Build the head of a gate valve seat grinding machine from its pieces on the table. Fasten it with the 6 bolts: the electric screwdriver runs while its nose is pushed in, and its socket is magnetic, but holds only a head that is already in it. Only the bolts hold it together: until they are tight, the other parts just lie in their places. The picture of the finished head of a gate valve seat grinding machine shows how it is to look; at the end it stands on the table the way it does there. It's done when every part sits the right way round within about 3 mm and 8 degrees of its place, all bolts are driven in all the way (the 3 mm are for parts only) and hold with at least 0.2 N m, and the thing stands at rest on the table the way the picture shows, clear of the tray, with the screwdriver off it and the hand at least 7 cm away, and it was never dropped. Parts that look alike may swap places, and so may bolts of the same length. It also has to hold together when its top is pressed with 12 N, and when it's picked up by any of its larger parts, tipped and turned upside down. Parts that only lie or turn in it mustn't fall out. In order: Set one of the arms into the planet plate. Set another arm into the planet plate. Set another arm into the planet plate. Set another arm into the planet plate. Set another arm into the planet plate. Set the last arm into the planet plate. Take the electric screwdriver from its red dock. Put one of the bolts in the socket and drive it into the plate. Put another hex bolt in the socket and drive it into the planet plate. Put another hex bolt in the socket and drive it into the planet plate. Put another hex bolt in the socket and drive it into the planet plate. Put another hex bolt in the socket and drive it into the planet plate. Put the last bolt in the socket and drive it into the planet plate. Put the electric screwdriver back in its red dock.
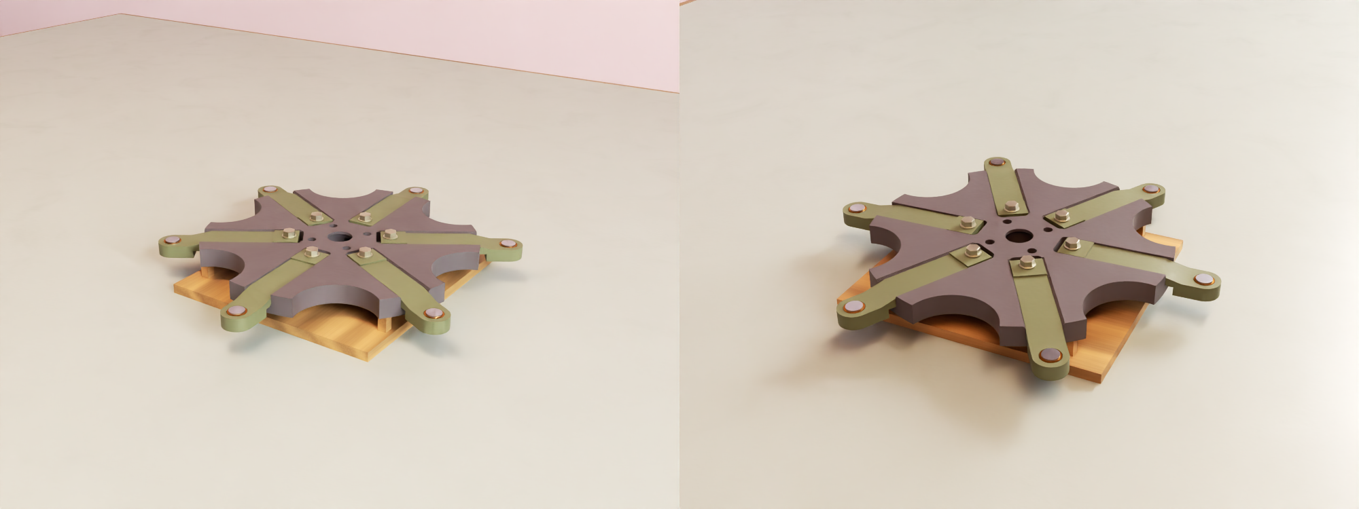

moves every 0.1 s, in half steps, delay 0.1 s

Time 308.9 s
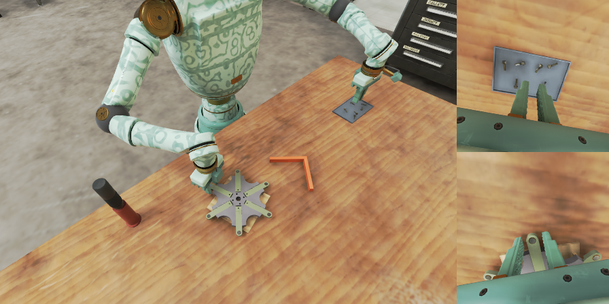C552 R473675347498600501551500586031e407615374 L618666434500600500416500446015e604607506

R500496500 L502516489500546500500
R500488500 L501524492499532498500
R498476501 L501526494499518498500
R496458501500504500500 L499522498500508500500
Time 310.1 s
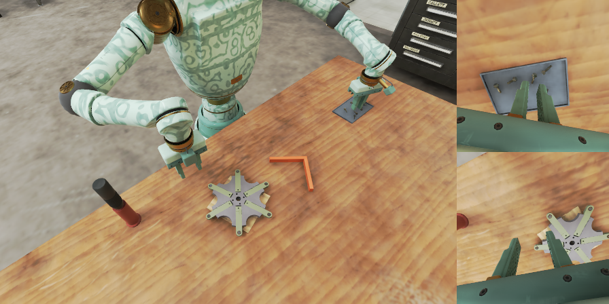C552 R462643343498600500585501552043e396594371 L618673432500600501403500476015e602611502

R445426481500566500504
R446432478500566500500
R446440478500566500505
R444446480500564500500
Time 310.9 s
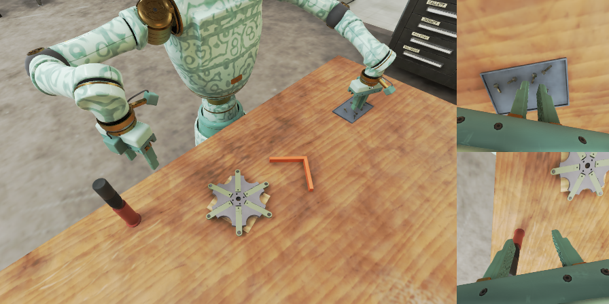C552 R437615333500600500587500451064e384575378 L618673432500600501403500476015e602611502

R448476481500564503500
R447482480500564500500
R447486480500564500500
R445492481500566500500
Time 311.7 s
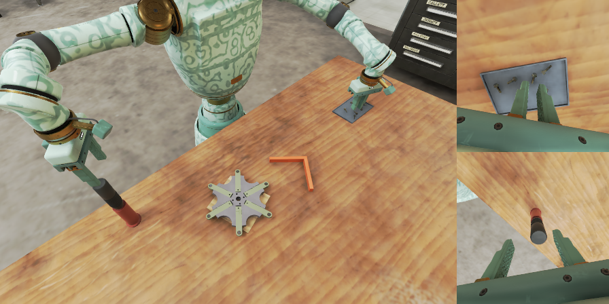C552 R415611324500600500509500400064e378568385 L618673432500600501403500476015e602611502

R476522491500530500500
R486518495498516501500
R494514499498506501500
hold
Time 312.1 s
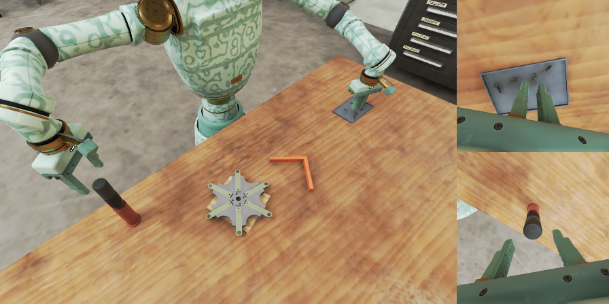C552 R410615322500600500490500401064e377567386 L618673432500600501403500476015e602611502

R500502500
hold
hold
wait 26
R500504500 L500502500
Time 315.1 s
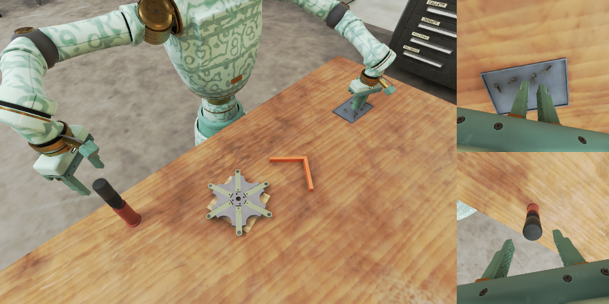C552 R410616322500600500489500401064e377567386 L618673432500600501403500476015e602611502

R501514502 L501508502
R503530500 L501512502500502500500
R503548500 L500516503
R502560499 L498518501
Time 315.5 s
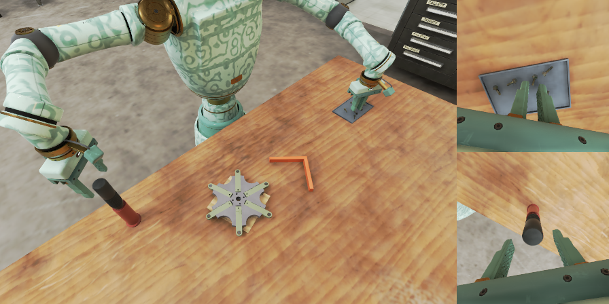C552 R411621322500600500489500401064e377567386 L618675432500600501403500477015e601612502

R502562499 L500516500
R500560500 L503512500
R498550501 L501508502
R498536501 L498504501
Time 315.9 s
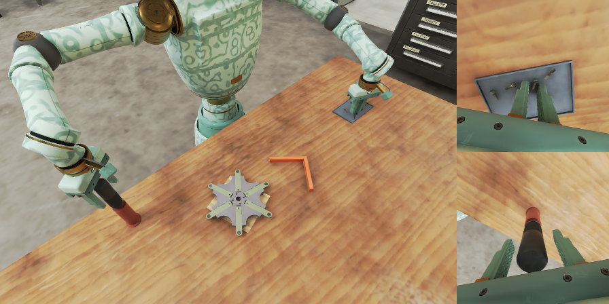C552 R411635322500600500489500401064e378569385 L619678432500600501403500477015e601613501

R498524501
R500516503
R500506500
hold
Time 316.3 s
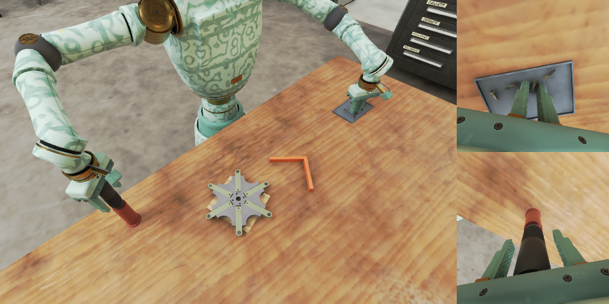C552 R411640322500600500489500401064e378570385 L619678432500600500403500477015e600613501

hold
R501498502500500500460 L498502501500502500494
R501498502500500500460
R500498500500500500460
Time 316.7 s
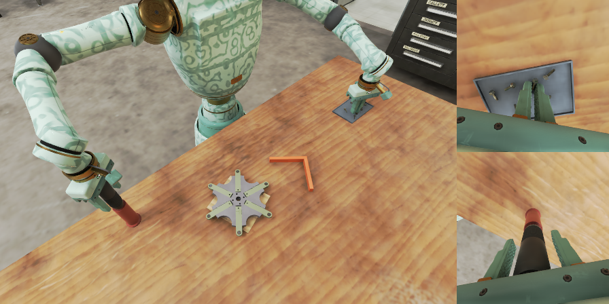C552 R411640322500600500489500401043e378570385 L618678432500600500403500478007e600614501

R500500500500500500490 L500502500
R500500500500500500490
R500500500500500500490
hold
L500502500500500500493
hold
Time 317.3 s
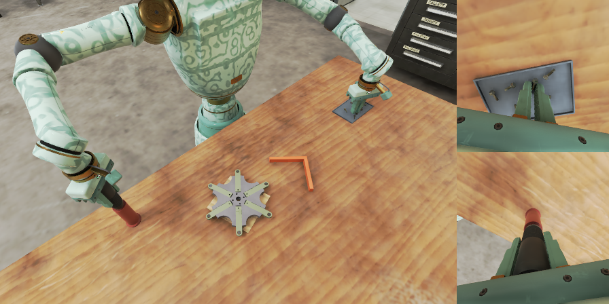C552 R411640322500600500489500401035e378570384 L618678432500600500403500478007e600614501

hold
hold
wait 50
R500496500 L500500500
R500488500 L498490501
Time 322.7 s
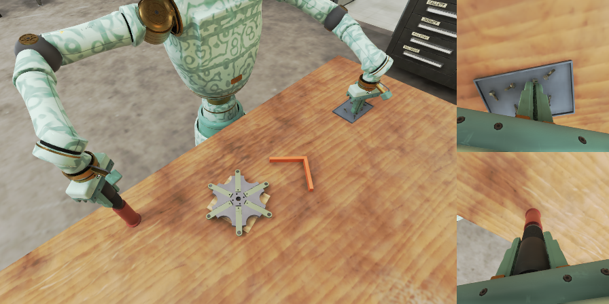C552 R411640322500600500489500401035e378570384 L618678432500600500402500478003e600614501

R500476500 L497476500498500501500
R500456503 L489462496496500501500
R500440503 L474454489488502501500
R498428501 L451452479480504500500
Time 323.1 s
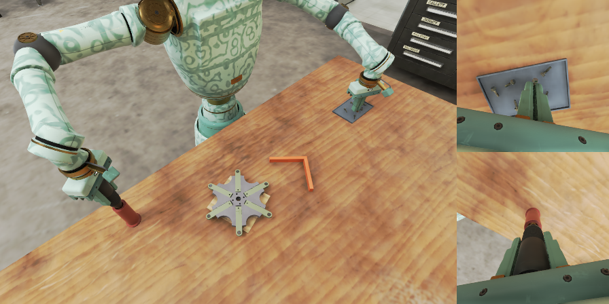C552 R411635322500600500489500401035e378569385 L617674431500600499403500478003e602612503

R501422502e497500502 L433456468473504501500
R501420502 L416464458466506501500
R506424501 L405470454460506500500
R518434501 L401474452457506500500
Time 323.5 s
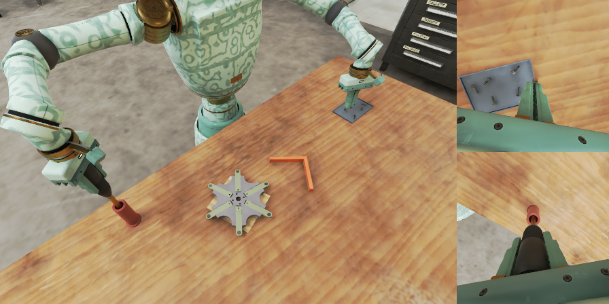C552 R411619322500600500489500401035e377568386 L604664424500598479402496481003e601611508

R538440501 L402476454457508500500
R561454501 L402478454456508498500
R581466504e547552449 L402478454456506498500
R596474505 L401480452456506498500
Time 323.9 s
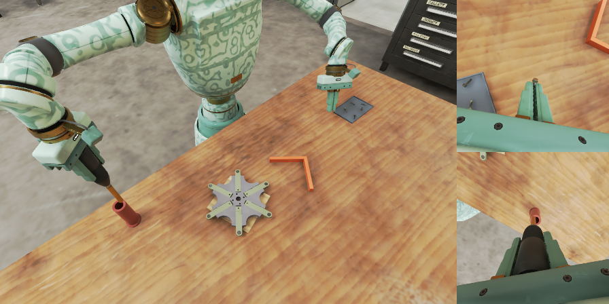C552 R419606322500600500489500401035e381571381 L583659414500587450401493488003e597618512

R605478506e560528447 L401484452458506497500
R610476509 L399482453456506495500
R606476515e555486460 L397484457456506495500
R605482519500498497500e551476469 L400486458456504495500
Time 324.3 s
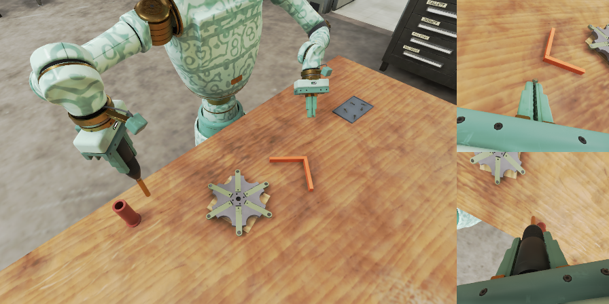C552 R440602324499600500489500401035e394578369 L561655403499567426400493495003e588631511

R603486523e549474473 L402490457455504494500
R600488529e551472474 L399492459455504494500
R601490534e553470477 L404494460458502494500
R602490538e555466480 L416494458464502495500
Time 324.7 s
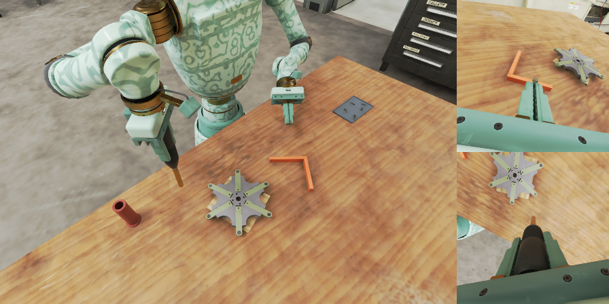C552 R462599329500600500490500401035e406572363 L539653393498540408400496500003e570645509

R597494545 L431498462471502495500
R596498550 L452504466482502496500
R595498553 L473506471489500498500
R592500558 L489506478
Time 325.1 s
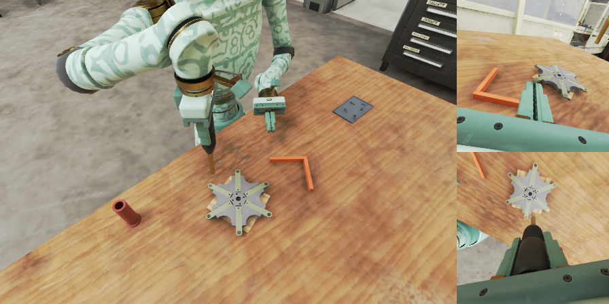C552 R484598338500600500490500401035e419567359 L525651385498519402400500502003e553651506

R585502566 L497502490
R582506571500500497500 L502500496
R577508575
R572510578 L500500500
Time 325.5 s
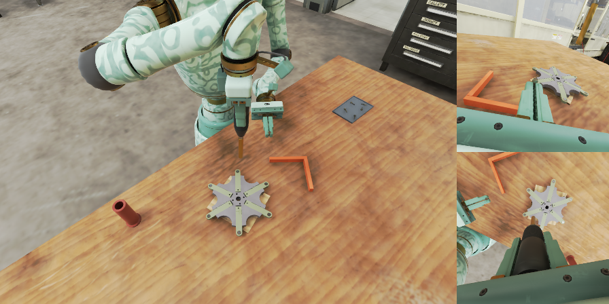C552 R503599351500600500490500401035e433564357 L523652381498517401400500501003e550651503

R567514585 L498500501
R561518584
R554520577
R540522563
